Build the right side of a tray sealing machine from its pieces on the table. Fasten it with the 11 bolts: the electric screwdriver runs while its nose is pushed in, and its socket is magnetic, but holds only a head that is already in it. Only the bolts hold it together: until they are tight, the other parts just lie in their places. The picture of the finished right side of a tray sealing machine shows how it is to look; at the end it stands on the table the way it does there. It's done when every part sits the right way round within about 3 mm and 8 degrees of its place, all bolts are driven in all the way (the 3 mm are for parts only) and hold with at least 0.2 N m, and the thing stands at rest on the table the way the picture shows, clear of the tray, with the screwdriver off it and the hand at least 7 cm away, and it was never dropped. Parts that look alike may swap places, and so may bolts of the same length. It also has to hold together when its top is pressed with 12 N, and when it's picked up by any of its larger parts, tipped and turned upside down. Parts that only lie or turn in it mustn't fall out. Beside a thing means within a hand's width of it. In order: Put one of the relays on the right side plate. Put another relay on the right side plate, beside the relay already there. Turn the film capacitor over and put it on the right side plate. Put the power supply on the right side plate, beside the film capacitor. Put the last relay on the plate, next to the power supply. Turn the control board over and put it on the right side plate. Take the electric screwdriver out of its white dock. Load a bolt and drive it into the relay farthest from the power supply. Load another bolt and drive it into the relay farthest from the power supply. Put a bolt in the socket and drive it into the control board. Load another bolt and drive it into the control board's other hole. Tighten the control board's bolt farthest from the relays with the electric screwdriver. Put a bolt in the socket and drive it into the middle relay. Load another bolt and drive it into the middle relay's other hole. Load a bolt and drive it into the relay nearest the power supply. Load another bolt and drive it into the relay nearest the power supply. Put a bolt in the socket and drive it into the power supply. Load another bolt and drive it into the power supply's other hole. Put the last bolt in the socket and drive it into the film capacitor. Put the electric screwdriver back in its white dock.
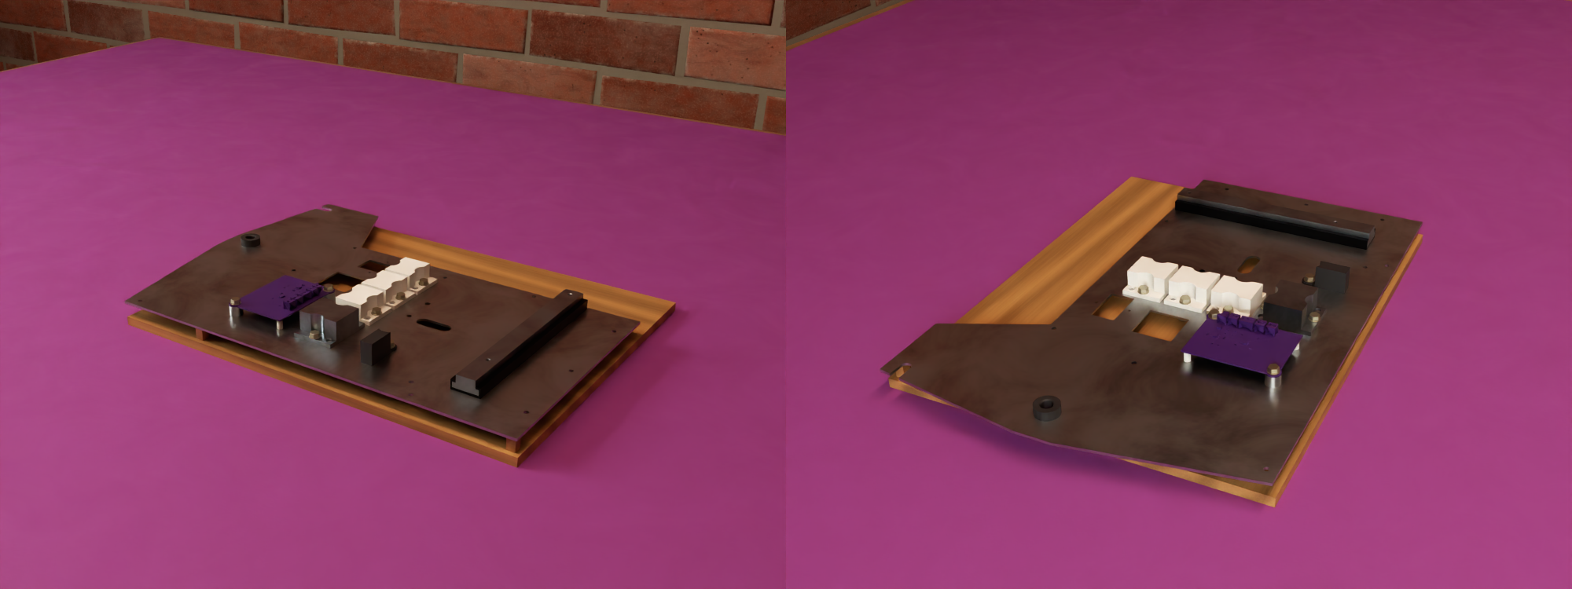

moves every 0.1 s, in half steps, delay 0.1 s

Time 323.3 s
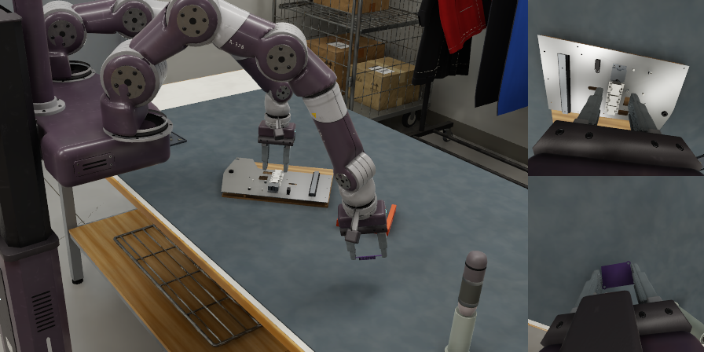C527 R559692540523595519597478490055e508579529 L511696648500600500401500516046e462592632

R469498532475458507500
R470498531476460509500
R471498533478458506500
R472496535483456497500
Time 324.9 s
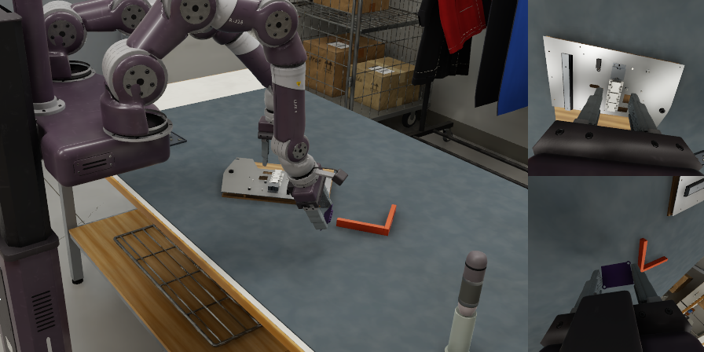C527 R537690576534589530514464592055e503570554 L511689648500600500401500515046e461584632

R460496551508440512500 L482416504491470495500
R457496550510440508500 L474440505487454495495
R458496552516442506500 L469462510484444494500
R460496551520442504500 L468476512482440495500
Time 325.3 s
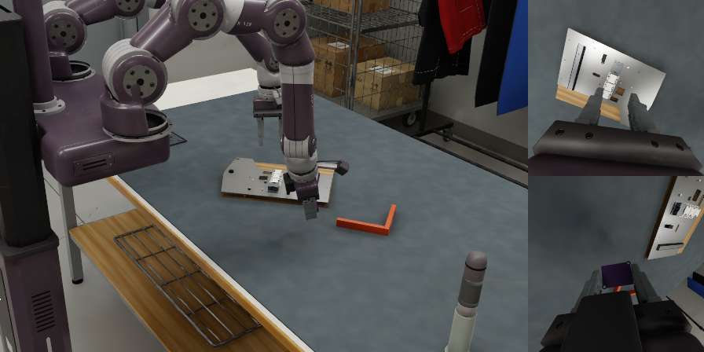C527 R529689586514588545480458589055e507570555 L507676649505600494401504489044e458571634

R460494551522442501500 L466482513480440496500
R460490551526444499500 L466482511480442496500
R460490551529446496500 L465480510479444498500
R461490549532448494500 L467480509478444499500
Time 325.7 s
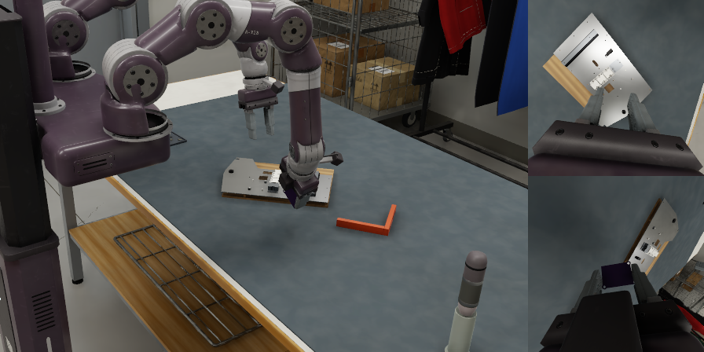C527 R520688598491579560446445564055e510574557 L500672651514598484416503446044e452564640

R461490549536450492500 L467482509477444502503
R463490550538452491500 L467482511475444503496
R466490551541456488500 L467482509473444504500
R466490551544460486500 L467480509474446505500
